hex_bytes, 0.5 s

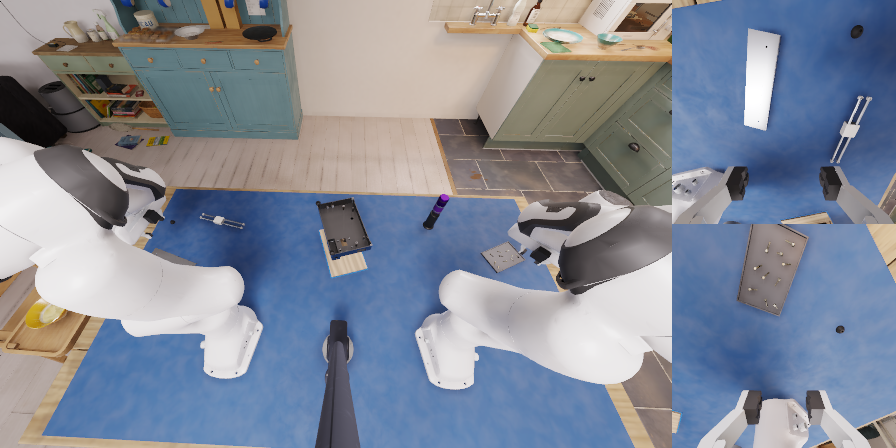R 636 704 342, -2 100 -2, 68 0 -73, 38. L -643 706 460, 6 100 -1, 16 0 99, 61. Camera 901, 0 83 55, 100 0 0

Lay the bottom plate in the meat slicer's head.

797C27B788006AE8018758D5626C0283955D9592DC
